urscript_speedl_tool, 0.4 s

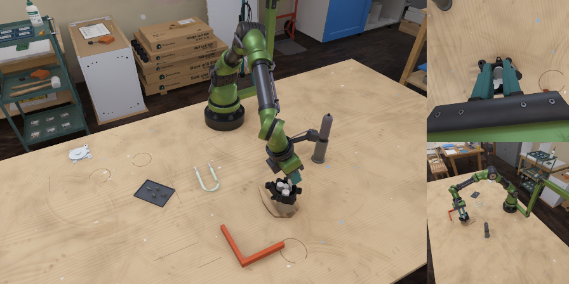R 199 655 607, 38 91 15, 37 0 -93, 20. Camera 783, -3 65 76, 100 4 0

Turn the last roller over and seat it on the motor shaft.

speedl(in_tool([-0.009, 0.000, 0.018, 0.00, 0.00, 0.00]), a=5)
rq_move(224)
